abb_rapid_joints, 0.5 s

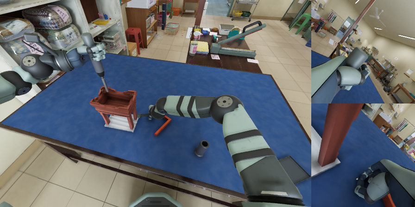R joints 95 5 62 78 43 23 -14, 583 37 757, 0 21 -98, 100 0 0, 0, tips 15 32 90, 16 43 92, 5 38 55, -8 36 49. L joints 149 51 18 98 -45 -28 35, 514 156 1196, -22 -97 3, -98 22 -1, 0, tips 29 -55 86, 17 -33 55, 4 -33 55, -8 -29 51. Torso joints 646. Base. Head 0 48. Camera 133 2 1378, 67 0 -74, 0 -100 0
T_ROB_R: MoveAbsJ [94.5,4.8,61.5,77.6,42.6,22.6,-14.4], vmax, fine, tool0;
T_ROB_R: g_MoveTo 0.0;
T_ROB_R: Set_thumb [14.7,32.1,90.0];
T_ROB_R: Set_index [16.0,42.8,91.5];
T_ROB_R: Set_middle [5.4,37.6,54.7];
T_ROB_R: Set_ring [-8.3,35.9,49.0];
T_ROB_L: MoveAbsJ [148.5,51.3,17.6,98.4,-44.8,-28.2,34.8], vmax, fine, tool0;
T_ROB_L: g_MoveTo 0.0;
T_ROB_L: Set_thumb [28.8,-54.6,85.7];
T_ROB_L: Set_index [17.1,-33.4,55.2];
T_ROB_L: Set_middle [3.9,-32.6,55.3];
T_ROB_L: Set_ring [-8.3,-29.5,50.5];
Set_torso [646.2];
Set_base [0.0,0.0,0.0];
Set_head [0.0,48.0];

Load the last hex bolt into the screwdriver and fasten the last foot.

T_ROB_R: MoveAbsJ [97.4,6.3,62.8,80.8,45.0,22.0,-12.8], vmax, fine, tool0;
T_ROB_R: g_MoveTo 0.3;
T_ROB_R: Set_thumb [16.1,35.0,89.1];
T_ROB_R: Set_index [16.0,40.7,90.5];
T_ROB_R: Set_middle [5.4,37.5,55.8];
T_ROB_R: Set_ring [-8.3,35.1,50.1];
T_ROB_L: MoveAbsJ [148.9,49.2,18.5,100.2,-43.7,-25.2,34.6], vmax, fine, tool0;
T_ROB_L: Set_thumb [28.8,-55.1,84.3];
T_ROB_L: Set_index [17.4,-39.4,48.2];
T_ROB_L: Set_middle [4.9,-39.6,47.3];
T_ROB_L: Set_ring [-9.1,-38.6,43.7];
Set_base [0.1,0.2,0.0];
